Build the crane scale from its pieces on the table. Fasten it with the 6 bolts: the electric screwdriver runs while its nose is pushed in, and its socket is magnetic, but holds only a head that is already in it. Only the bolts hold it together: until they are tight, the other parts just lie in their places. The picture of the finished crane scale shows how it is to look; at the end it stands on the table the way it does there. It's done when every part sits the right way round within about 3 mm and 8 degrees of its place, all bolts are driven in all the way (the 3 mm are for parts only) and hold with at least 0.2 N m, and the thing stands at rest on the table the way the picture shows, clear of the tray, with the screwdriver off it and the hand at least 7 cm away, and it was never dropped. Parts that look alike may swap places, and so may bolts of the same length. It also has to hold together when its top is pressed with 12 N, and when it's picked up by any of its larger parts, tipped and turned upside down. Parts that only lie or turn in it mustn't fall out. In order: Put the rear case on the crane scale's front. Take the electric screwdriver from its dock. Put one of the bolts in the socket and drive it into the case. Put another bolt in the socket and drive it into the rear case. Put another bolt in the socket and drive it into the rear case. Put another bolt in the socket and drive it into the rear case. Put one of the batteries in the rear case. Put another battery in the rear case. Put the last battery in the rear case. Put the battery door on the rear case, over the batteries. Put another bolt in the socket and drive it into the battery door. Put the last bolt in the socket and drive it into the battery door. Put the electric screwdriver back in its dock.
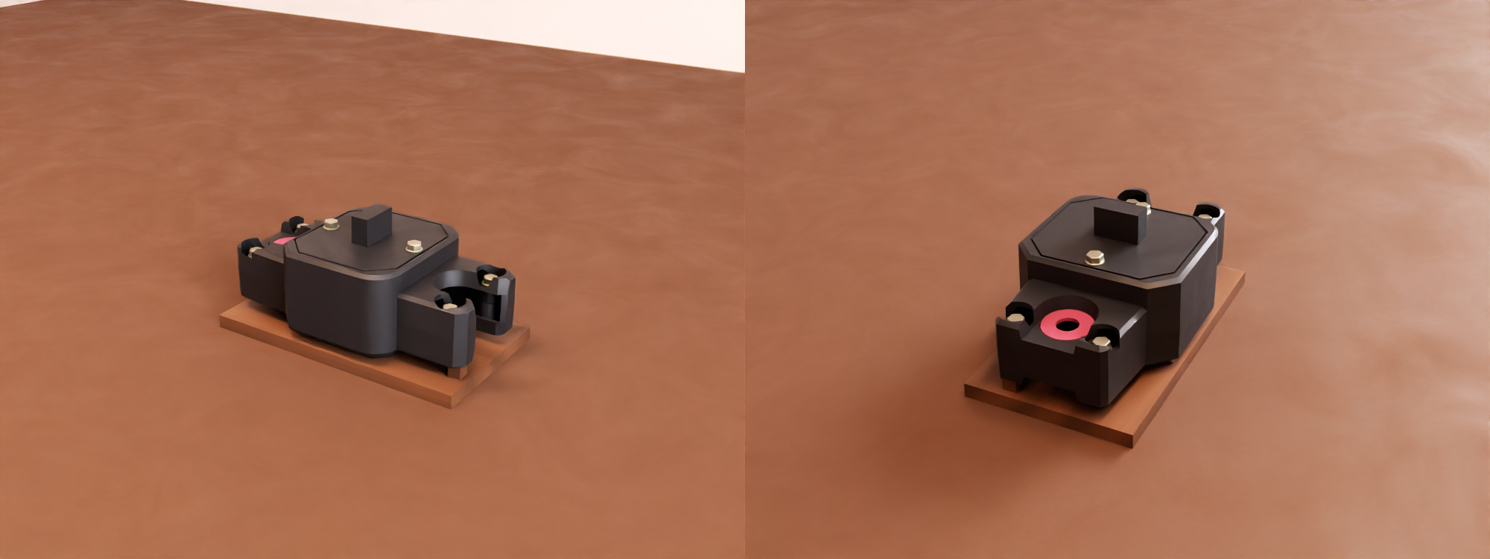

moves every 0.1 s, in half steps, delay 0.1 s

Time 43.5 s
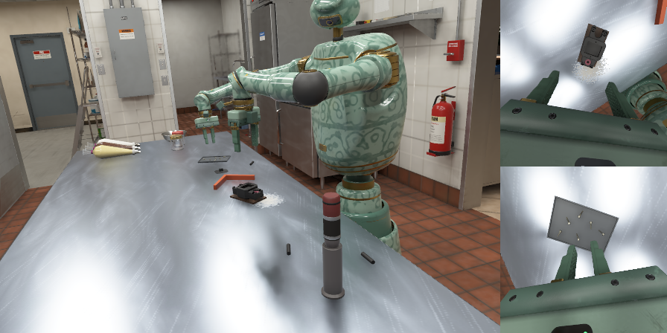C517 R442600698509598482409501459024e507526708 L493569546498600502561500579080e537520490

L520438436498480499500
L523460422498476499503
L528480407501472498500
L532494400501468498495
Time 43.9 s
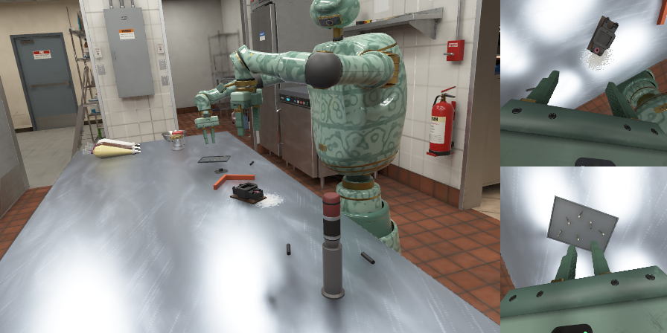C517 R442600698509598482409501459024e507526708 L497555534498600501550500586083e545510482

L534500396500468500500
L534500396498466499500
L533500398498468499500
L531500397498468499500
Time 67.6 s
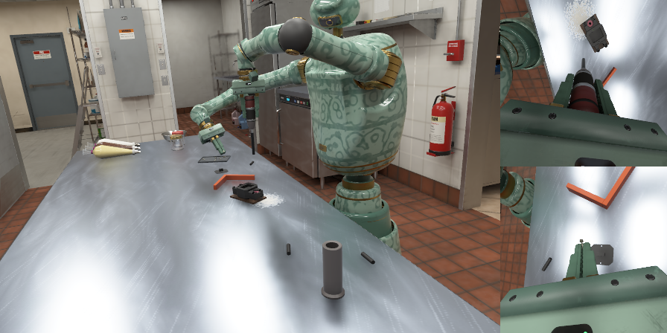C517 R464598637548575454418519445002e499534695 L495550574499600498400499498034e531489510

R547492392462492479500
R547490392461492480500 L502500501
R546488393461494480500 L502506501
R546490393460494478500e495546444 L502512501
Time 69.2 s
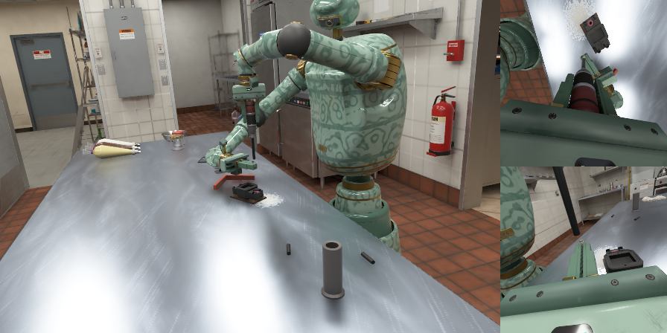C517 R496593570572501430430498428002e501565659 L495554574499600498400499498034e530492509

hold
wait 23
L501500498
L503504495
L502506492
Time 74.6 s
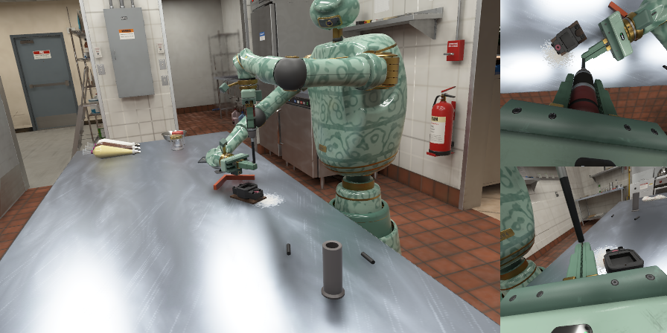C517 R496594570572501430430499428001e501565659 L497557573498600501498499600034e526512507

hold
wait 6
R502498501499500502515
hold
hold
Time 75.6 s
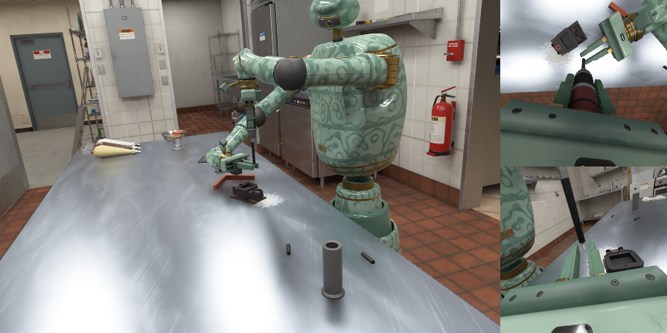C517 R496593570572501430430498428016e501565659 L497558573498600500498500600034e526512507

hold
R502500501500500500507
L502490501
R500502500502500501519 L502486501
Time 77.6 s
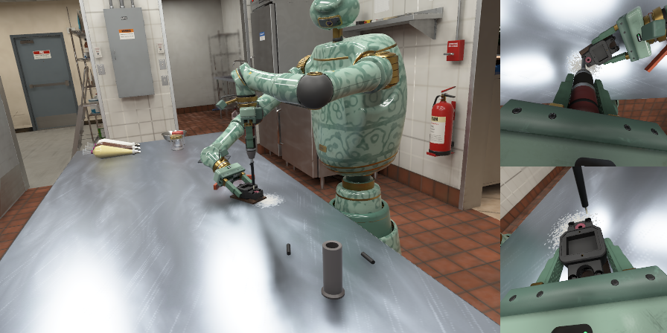C517 R489612553563549439431500428065e498558639 L496570546498600501498499600034e539523488

R500502500502500501490 L500508500
R500502500500500500490
hold
hold
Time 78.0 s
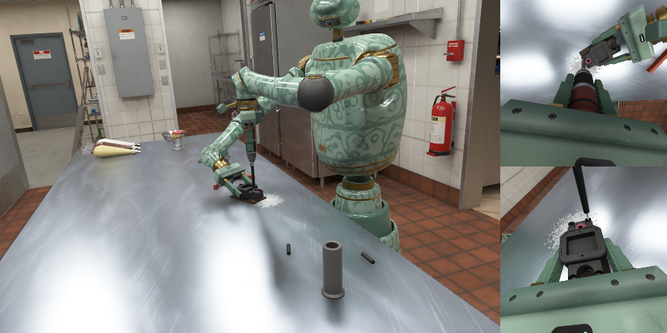C517 R489612553563549439431500428065e498557639 L496572546497600501498499600034e539525488

hold
hold
hold
hold
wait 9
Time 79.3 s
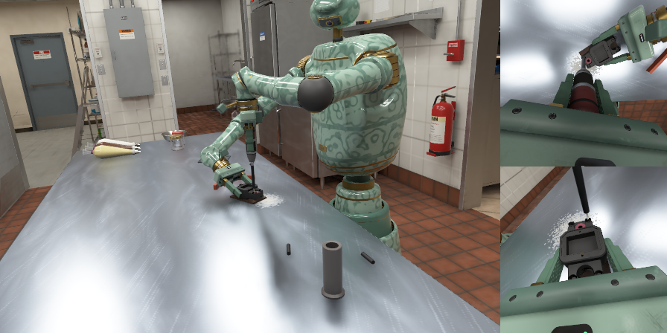C517 R489612553563549439431500428065e498557639 L496571546497600501498499600034e539525488

L502498501
hold
hold
hold
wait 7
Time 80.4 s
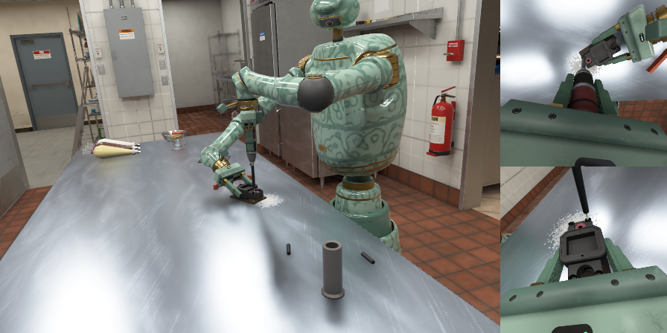C517 R489612553563549439431500428065e498557638 L496572546497600501498499600034e539525488

hold
hold
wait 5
L500500500
L498504499
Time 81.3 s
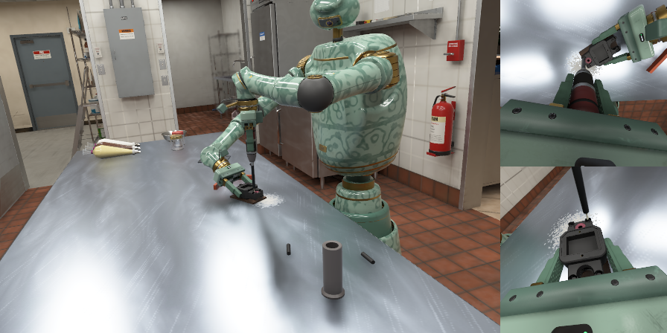C517 R489612553563549439431500428065e498557638 L496572546497600501498499600034e539525488

L497508501
L499508502
L502506501
hold
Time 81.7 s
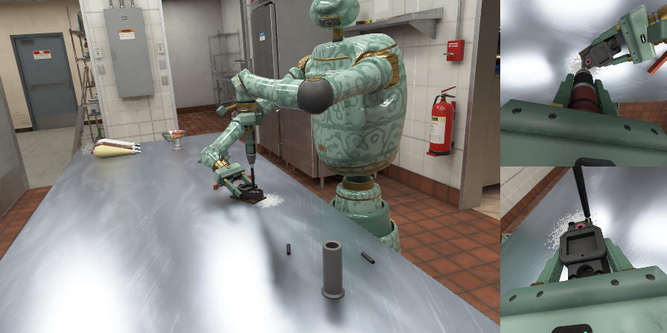C517 R489612553563549439431500428065e498557639 L496574546497600501498499600034e539527488

hold
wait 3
L500498500
L500504500
L500508500
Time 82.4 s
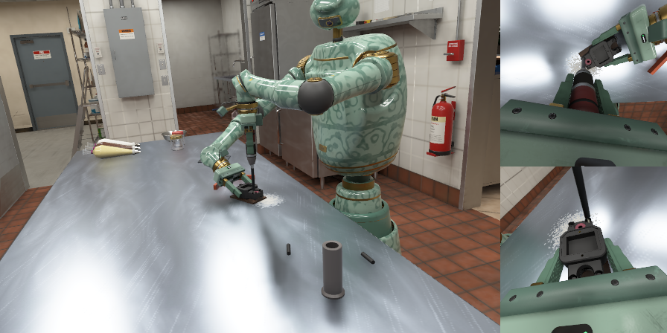C517 R489612553563549439431500428065e498557638 L496574546497600501498499600034e539527488

L500510500
L500510500
L500510500
L500510500
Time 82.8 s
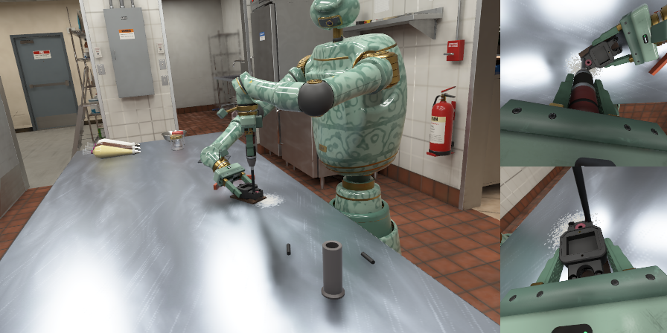C517 R489612553563549439431500428065e498557638 L495576546497600501498499600034e539528488

hold
hold
L501508498
hold
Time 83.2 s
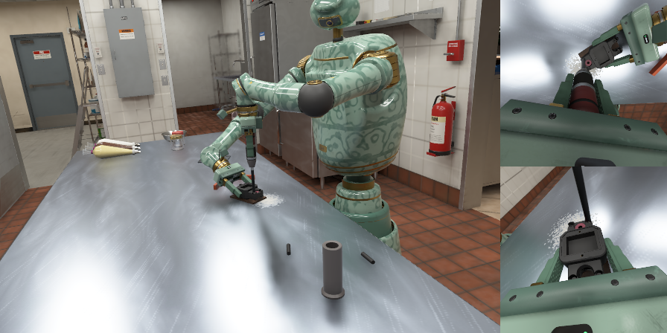C517 R489612553563549439431500428065e498557638 L495576546498600501498499600034e539529488

hold
L500508500
hold
hold
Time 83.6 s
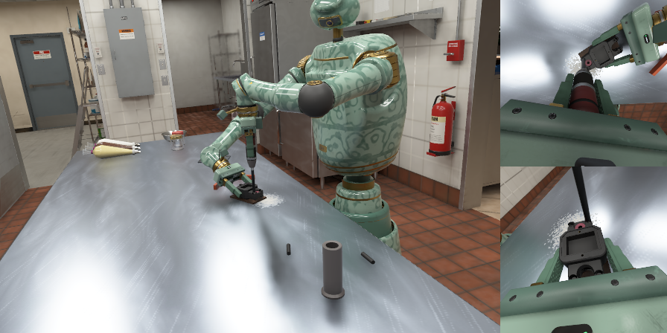C517 R489612553563549439431499428065e498557638 L496577546498600501498499600034e539529488

L500508500
hold
hold
L501508498
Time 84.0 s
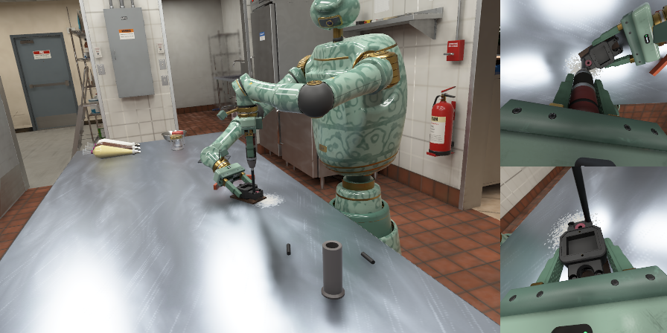C517 R489612553563549439431500428065e498557638 L496577546498600501498499600034e539529488

L501510498
hold
hold
hold
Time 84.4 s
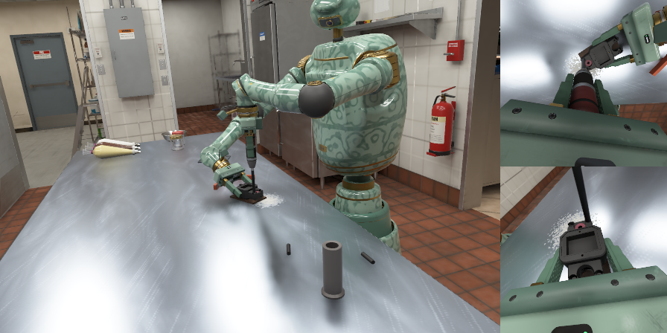C517 R489612553563549439431500428065e498557638 L496577546498600501498499600034e539529488

hold
L500508500
Le502482496
hold
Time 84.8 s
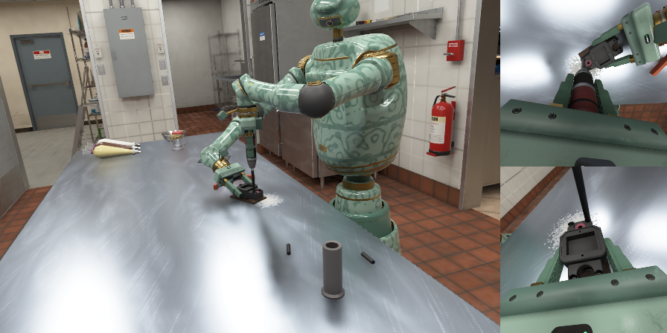C517 R489612553563549439431499428065e498558638 L496577546498600501498499600034e539529488

hold
L500510500
hold
hold
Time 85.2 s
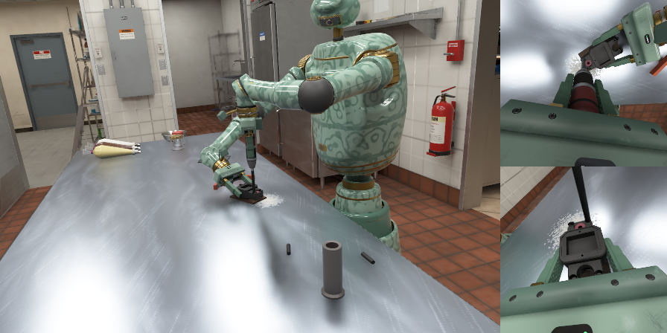C517 R489612553563549439431499428065e499557638 L496577546498600501498499600034e539526488

hold
hold
hold
hold
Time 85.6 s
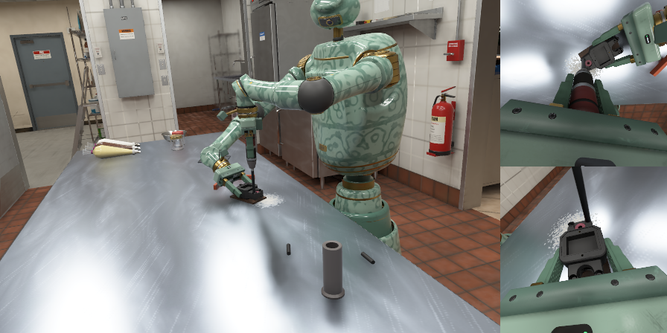C517 R489612553563549439431499428065e499557638 L495577546498600501498499600034e539526488

L501510498
hold
hold
L500508500
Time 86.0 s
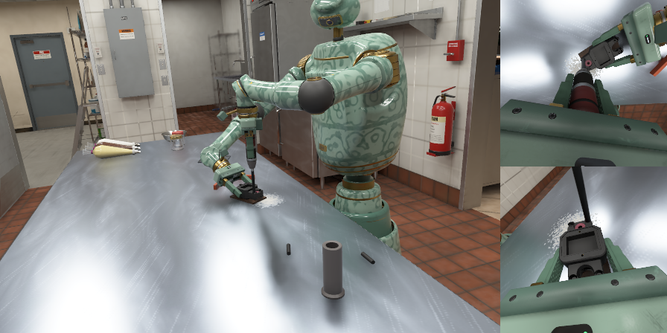C517 R489612553563549439431499428065e499557638 L496577546498600501498499600034e539527488

hold
hold
L501508498
L501510498
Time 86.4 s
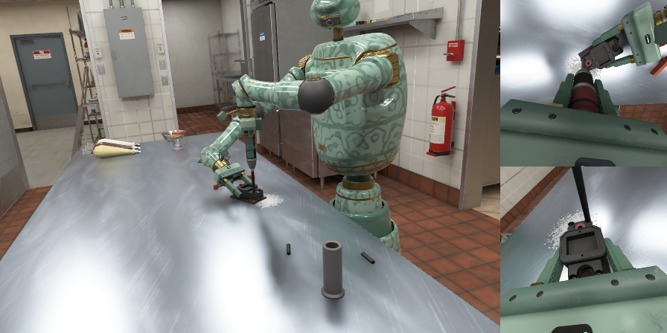C517 R489612553563549439431499428065e499557638 L495577546498600501498499600034e539527488

hold
hold
hold
hold
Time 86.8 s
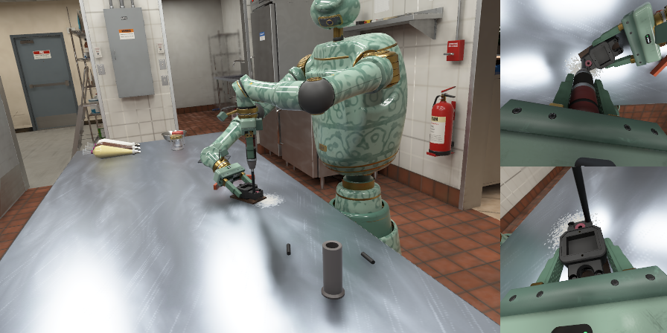C517 R489612553563549439431499428065e499557638 L496578546498600501498499600034e539527488

hold
L500510500
hold
hold
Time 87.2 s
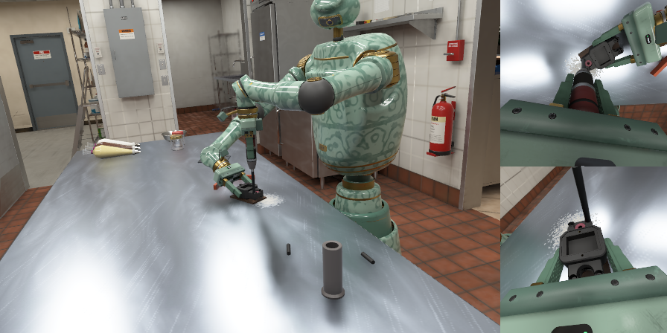C517 R489612553563549439431499428065e499557638 L496578546498600501498499600034e539527488

hold
hold
hold
hold
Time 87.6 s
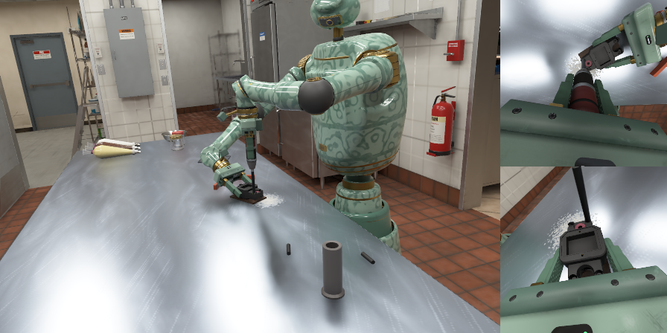C517 R489612553563549439431499428065e499557638 L495578546498600501497499600034e539527488

hold
hold
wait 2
Le502488496
hold
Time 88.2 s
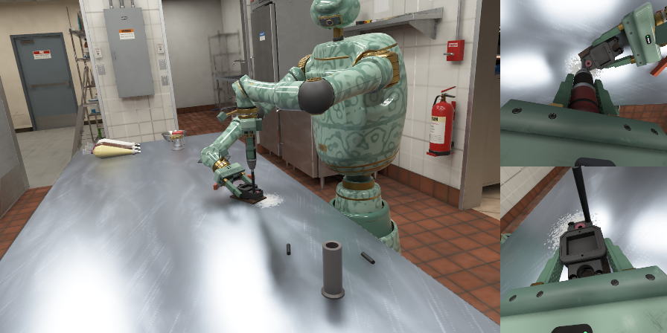C517 R489612553563549439431499428065e499557638 L495578546498600501498499600034e539526488

hold
hold
hold
hold
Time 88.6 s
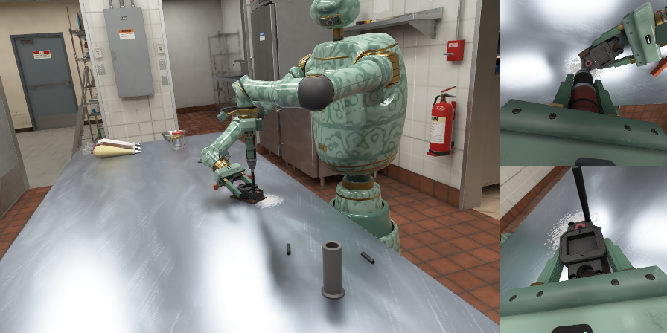C517 R489612553563549439431499428065e499557638 L495578546498600501498499600034e539525488

hold
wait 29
L501508498
L501504498
L500498500
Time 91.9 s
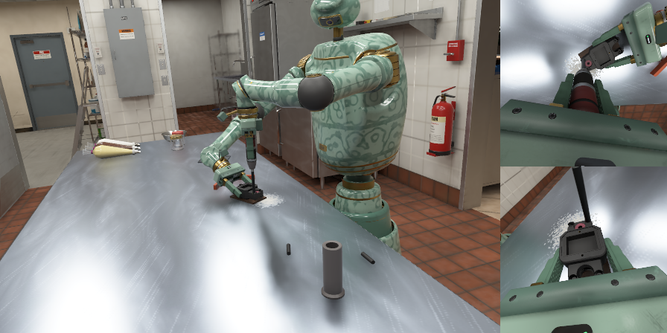C517 R489612553563549439431499428065e499557638 L496578546498600501498499600034e539525488

L500490500
L500474500
L501454498
L502430501
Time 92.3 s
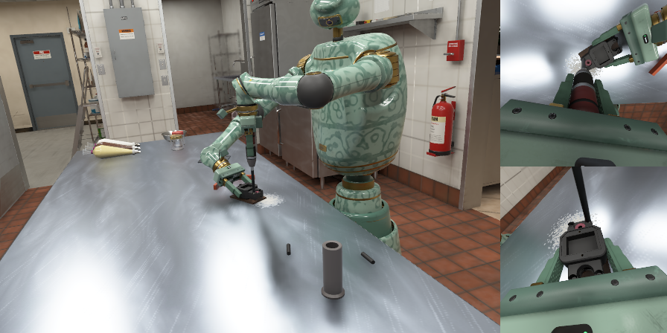C517 R489612553563549439431499428065e499557638 L495574546497600501498499600034e539523488

R501502503502500501519 L500418500
L499418502
L500422500
R499494502 L502440501
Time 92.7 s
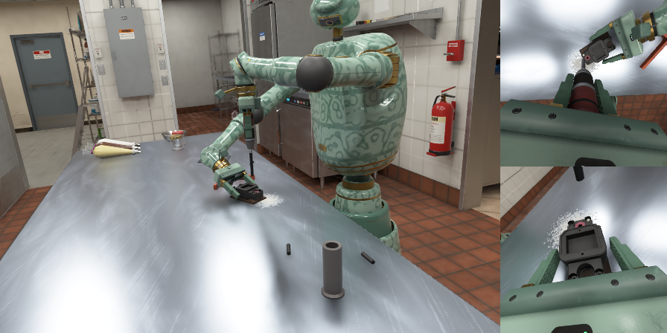C517 R489613554563549440431500428084e499557638 L495559546497600501498499600034e539512488

R495486506 L502460501
R485474517 L502480501
R478462527501502498500 L500490500
R471454541509506496500 L500496500
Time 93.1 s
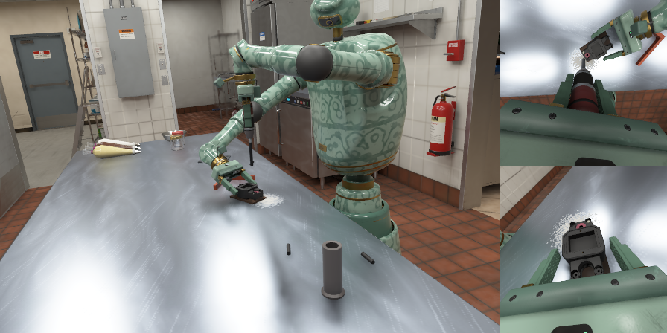C517 R487609556562549440431500428084e497556640 L496552546498600501498499600034e539506488

R467450553517510493503
R464452567529518487500
R467460580540526482493
R466472590548534479500
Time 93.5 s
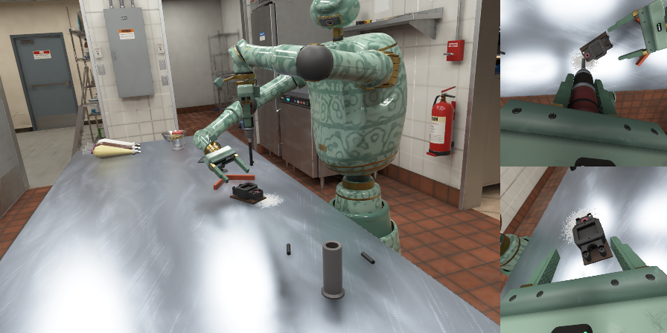C517 R480600567560555441424516437087e492549652 L495551546498600501498499600034e539506488

R465484597551538478491
R464494600553542479500e491452567
R462500604553544479493
R462502604553548479500
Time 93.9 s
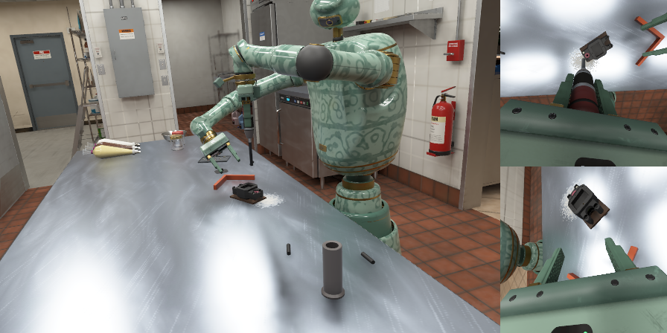C517 R471598587553567448415545472063e490540668 L495552546498600501498499600034e539506488

R464502605552550481492
R465502606551552483500
R464504605548554484493
R463504602546556487500
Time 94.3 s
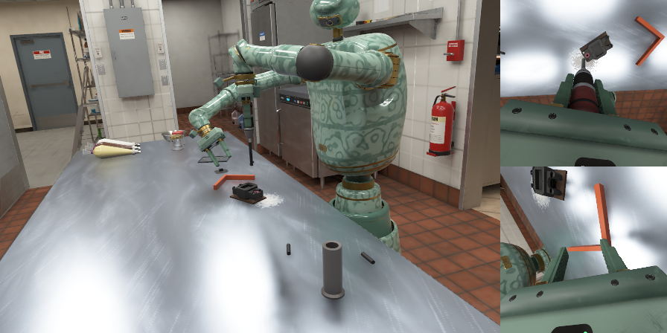C517 R462599609545578456422558523048e491532680 L495551546497600501498499600034e539506488

R463502602546558489492
R463502602543560490500
R462502604542560492493
R462502604540562495500
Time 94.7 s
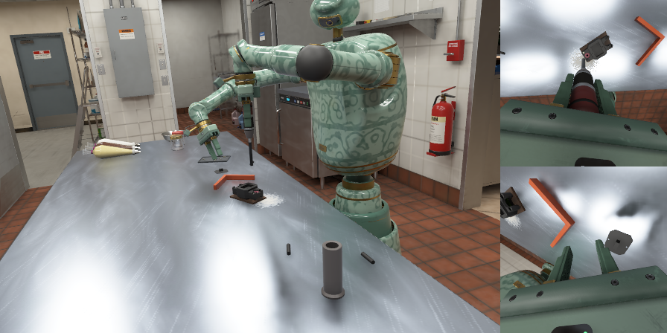C517 R454601632535587465447549569033e494527689 L495551546497600501498499600034e539506488

R461502606538564496493
R464502605534566499500
R464500603533566501493
R464502605532568503500
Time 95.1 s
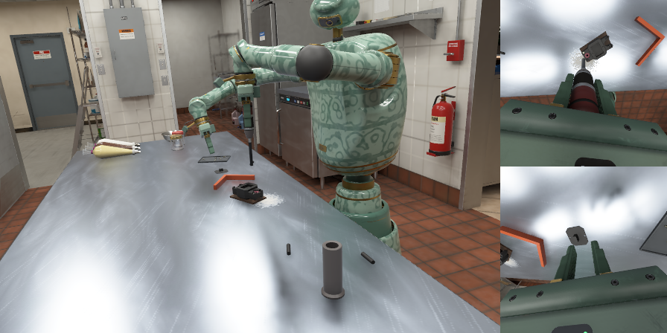C517 R446602655523594476487528595019e497523696 L495552546497600501498499600034e539506488

R464502603530568504496
R463508602528568507500e509492513
R463514598524566510500
R464524590521560511500
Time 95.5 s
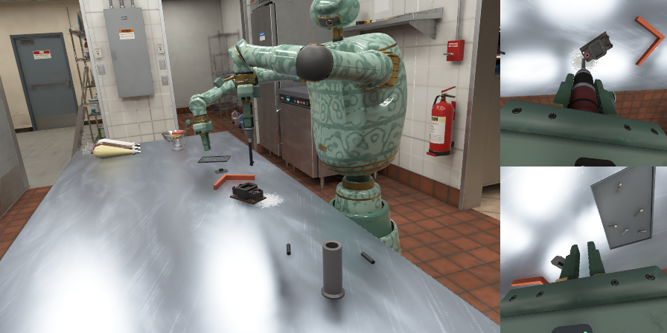C517 R438603678511599487535508593015e500522700 L495551546497600501498499600034e539506488

R471536581517554511500
R478542563513542509500
R485544544510528507503
R491538522504516504500
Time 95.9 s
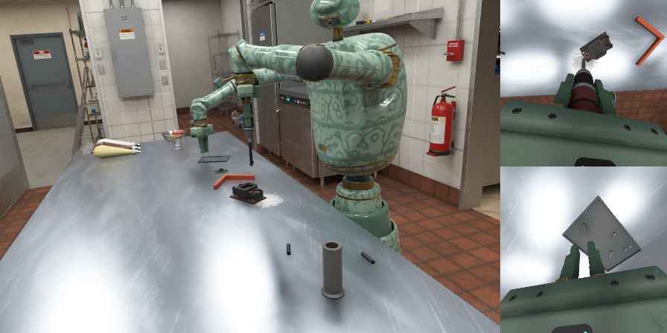C517 R433610694502600496565501576015e500525700 L495552546497600501498499600034e539506488

R496528507501506503496
R499516502
R500506500502500501500
R501500498
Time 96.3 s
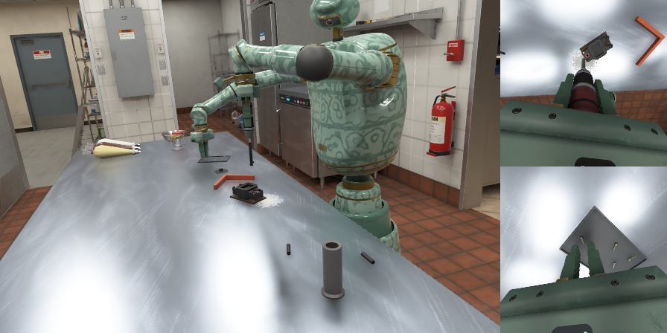C517 R432615697500600498569502573014e499529698 L495552546497600501498499600034e539506488

hold
hold
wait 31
R502502501500496500497
R502508501500488500500
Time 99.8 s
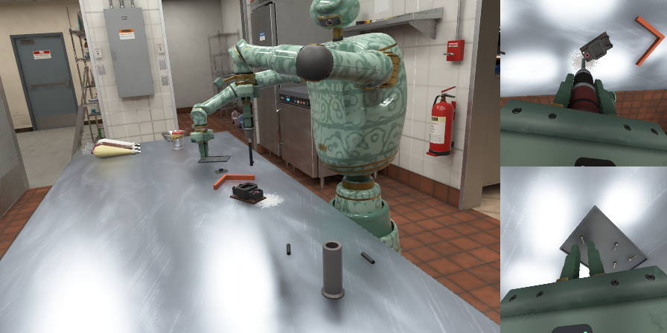C517 R432615696500600498569501573014e499529697 L495552546498600501498499600034e539506488

R500512500500482500506
R500514500500484500500
R502514501500490500500
R501510503
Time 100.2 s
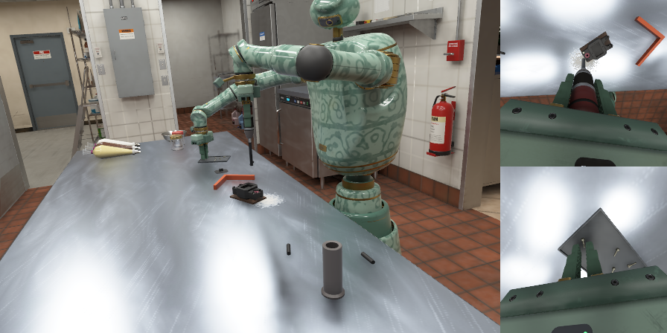C517 R432618696501600498561501580010e499531696 L495552546498600501498499600034e539506488

R500506500
hold
hold
R502498501
R502498501500500500490
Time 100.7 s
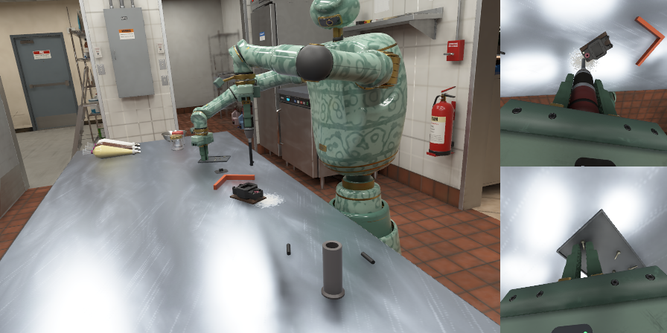C517 R432619696501600498560501580010e498532695 L495552546497600501498499600034e539506488

hold
hold
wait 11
R502496501
R502488501
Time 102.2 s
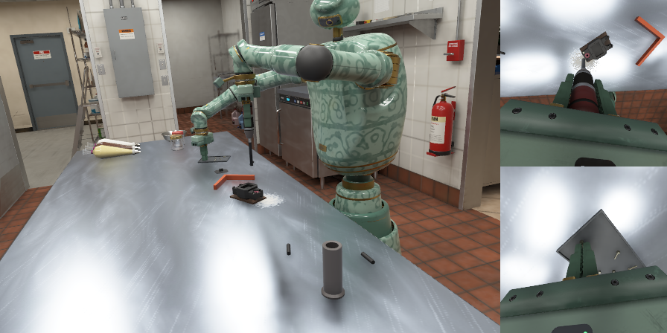C517 R432619696501600498560501580002e498532695 L495552546498600501498499600034e539506488

R504476497498496499500
R508460488495490497500
R517448470490478493500
R526438448484464488500
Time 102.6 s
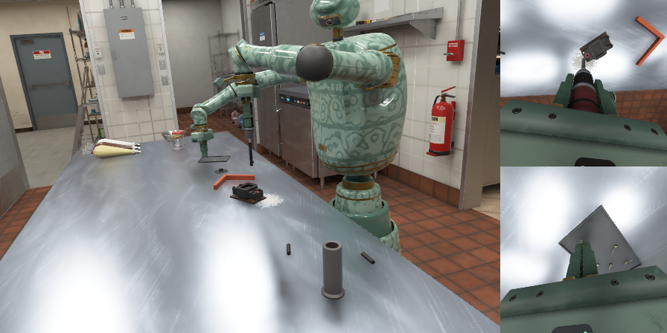C517 R433614695502600496556502583002e499529698 L495552546498600501498499600034e539506488

R535442430479450485500
R543450414470438485500
R550466404462432486500
R552478396455428487500
